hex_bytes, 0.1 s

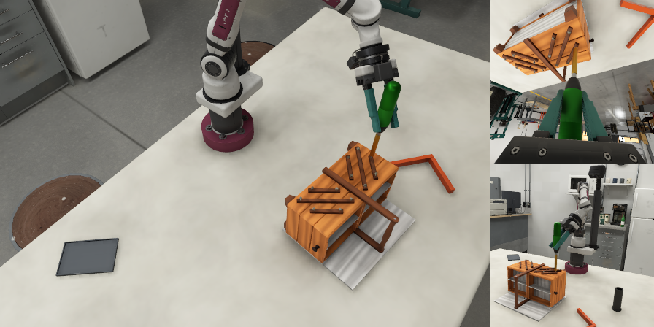R 279 631 607, 19 74 -64, 96 0 28, 32. Camera 921, -5 78 63, 100 6 0

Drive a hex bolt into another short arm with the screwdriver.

8107FC807800800800FB5
